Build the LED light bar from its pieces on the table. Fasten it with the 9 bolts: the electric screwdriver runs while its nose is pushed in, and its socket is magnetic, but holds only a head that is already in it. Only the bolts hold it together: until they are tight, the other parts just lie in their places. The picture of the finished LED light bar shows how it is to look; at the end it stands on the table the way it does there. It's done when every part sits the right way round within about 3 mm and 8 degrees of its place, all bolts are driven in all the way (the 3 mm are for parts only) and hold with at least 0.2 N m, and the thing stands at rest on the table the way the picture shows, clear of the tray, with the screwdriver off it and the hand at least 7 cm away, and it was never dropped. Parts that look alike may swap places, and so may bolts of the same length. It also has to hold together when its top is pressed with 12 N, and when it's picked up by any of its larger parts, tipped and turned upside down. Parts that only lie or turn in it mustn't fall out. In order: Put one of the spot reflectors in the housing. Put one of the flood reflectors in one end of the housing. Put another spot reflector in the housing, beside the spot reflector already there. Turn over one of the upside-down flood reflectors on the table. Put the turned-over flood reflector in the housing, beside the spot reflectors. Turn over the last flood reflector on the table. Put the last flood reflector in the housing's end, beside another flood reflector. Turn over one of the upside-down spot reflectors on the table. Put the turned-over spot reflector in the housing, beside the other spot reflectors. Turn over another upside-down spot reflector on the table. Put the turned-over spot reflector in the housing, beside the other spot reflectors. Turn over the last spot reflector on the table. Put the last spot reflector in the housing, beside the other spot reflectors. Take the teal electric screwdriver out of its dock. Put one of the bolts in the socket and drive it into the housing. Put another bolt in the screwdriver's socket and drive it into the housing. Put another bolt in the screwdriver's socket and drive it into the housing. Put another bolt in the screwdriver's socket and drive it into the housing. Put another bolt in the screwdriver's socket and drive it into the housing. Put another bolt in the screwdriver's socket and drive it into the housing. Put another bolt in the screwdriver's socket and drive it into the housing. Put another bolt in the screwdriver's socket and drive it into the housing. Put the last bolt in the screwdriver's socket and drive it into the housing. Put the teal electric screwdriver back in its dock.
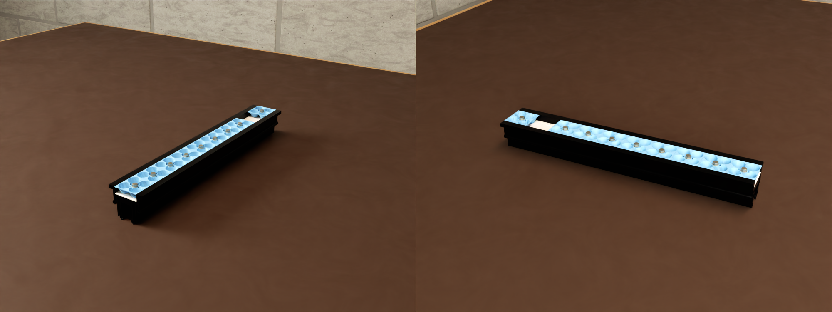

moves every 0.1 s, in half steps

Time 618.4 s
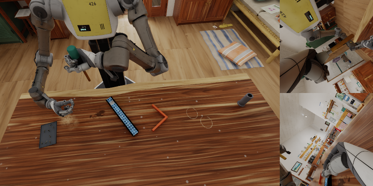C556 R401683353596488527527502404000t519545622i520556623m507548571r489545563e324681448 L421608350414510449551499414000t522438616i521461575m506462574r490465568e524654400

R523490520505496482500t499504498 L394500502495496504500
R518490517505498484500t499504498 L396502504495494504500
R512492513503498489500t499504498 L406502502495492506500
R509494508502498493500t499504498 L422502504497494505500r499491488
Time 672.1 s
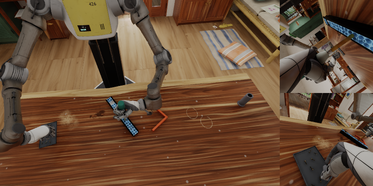C556 R362710314488599502572507569000t518540623i519562624m507547580r489543571e332641376 L463677325437505422577495437000t522437616i522460574m506461573r490465568e535670432

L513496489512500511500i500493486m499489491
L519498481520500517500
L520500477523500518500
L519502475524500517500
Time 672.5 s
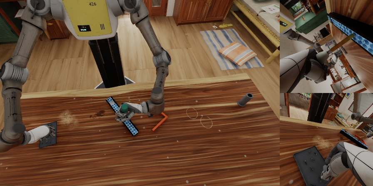C556 R362710314488599502572507569000t518540623i519562624m507547580r489543571e332641376 L467678322436507423577511437000t522437616i521460574m506461574r490465568e533670429

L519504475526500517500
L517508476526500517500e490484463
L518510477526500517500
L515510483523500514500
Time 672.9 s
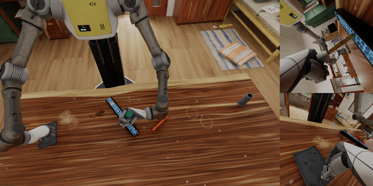C556 R362710314488599502572507569000t518540623i519562624m507547580r489543571e332641376 L470680316435511425574531441000t522437616i521460574m506461574r490465568e531668423

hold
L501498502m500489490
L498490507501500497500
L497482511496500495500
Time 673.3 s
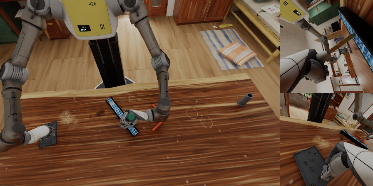C556 R362710314488599502572507569000t518540623i519562624m507547580r489543571e332641376 L471681315434513426573536442000t522437616i521460574m506461573r490465568e531667421

L490472522486500488500
L487470531477498480500
L483472539474500477500e527502531
L482476541472500477500
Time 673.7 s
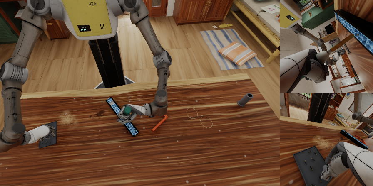C556 R362710314488599502572507569000t518540623i519562624m507547580r489543571e332641376 L469676319436510424576522439000t522437616i521460574m506461573r490465568e535668428

L484484541472500477500m501489491
L484488535477500482500
L488492523486502488500
L492496513491502492500i501493486
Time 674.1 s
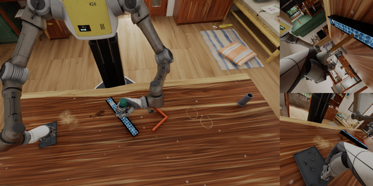C556 R362710314488599502572507569000t518540623i519562624m507547580r489543571e332641376 L466673327437504422578498437000t522437616i521460574m506461574r490465568e538669434

hold
hold
Lm500489490
hold
Lm499489490
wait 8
Li500493486
hold
hold
hold
hold
Lm500489491
hold
hold
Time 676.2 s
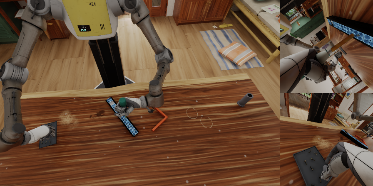C556 R362710314488599502572507569000t518540623i519562624m507547580r489543571e332641376 L465673327437504423577496437000t522437616i521460574m506461573r490465568e538669434

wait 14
Lm501489490
hold
hold
Li501493487m500489490
hold
hold
Lr499491491
hold
hold
hold
Lm499489490
hold
Li500493486
hold
hold
hold
hold
hold
hold
hold
hold
Lr500491490
hold
Lm500489491
Lr499491490
hold
hold
hold
hold
hold
hold
Lm501489490
hold
hold
Lm500489490
hold
hold
hold
hold
hold
hold
Lm499489490
hold
Lr499491489
hold
hold
hold
Lr499491490
hold
hold
hold
Lm500489490
hold
hold
hold
hold
hold
Li501493486
hold
hold
Lm500489491r499491491
hold
hold
hold
hold
hold
hold
hold
Li500493486
Lr500491490
hold
hold
hold
hold
hold
hold
hold
hold
Lr499491491
hold
Lm500489490
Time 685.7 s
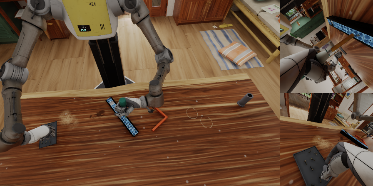C556 R362710314488599502572507569000t518540623i519562624m507547580r489543571e332641376 L465673327437504423577496437000t522437616i521460574m506461574r490465568e538669434

hold
hold
hold
Lr499491490
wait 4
R495496504500504500500
R489496504500512500500
R480498504499520498500
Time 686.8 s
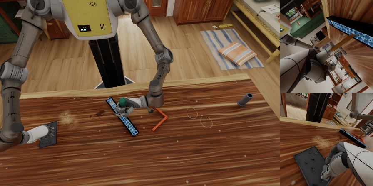C556 R360710314489599503576507565000t518540623i519562624m507547580r489543571e331641377 L465673327437504423577496437000t522437616i521460574m506461574r490465568e538669434

R476498503499526498500
R471498503498528501500
R474498504498526501500 Li501493486
R482498504499520498500
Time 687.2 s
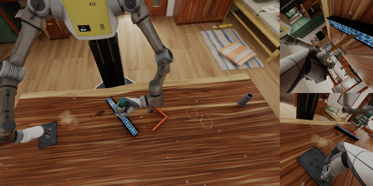C556 R355710315490599504587507550000t518540623i519562624m507547580r489543571e325642381 L465673327437504423577496437000t522437616i522460574m506461574r490465568e538669434

R489500504500512500500
hold
hold
hold
hold
hold
hold
Li500493486
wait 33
Li501493486
hold
hold
hold
hold
hold
hold
hold
hold
hold
hold
Li500493486
hold
hold
hold
hold
hold
hold
hold
hold
hold
hold
hold
hold
hold
hold
hold
hold
hold
hold
hold
hold
hold
hold
hold
hold
hold
hold
hold
hold
hold
hold
Lm499489490
hold
hold
hold
hold
Lm500489490
hold
hold
R499498504
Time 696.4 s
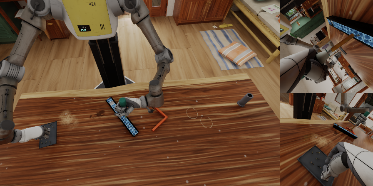C556 R354711315490599504588507547000t518540623i519562624m507547580r489543571e324643382 L465673327437504423577496437000t522437616i521460574m506461573r490465568e538669434

R498502507 Li501493486
R492510509
R489518512499502498500 Lm500489490
R488524514499504498500
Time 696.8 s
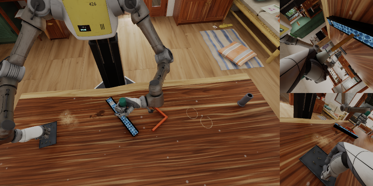C556 R353713316490599504588507546000t518540623i519562624m507547580r489543571e323644383 L465673327437504423577496437000t522437616i522460574m506461573r490465568e538669434

R492522513
R495516510
R498510507
R499506504
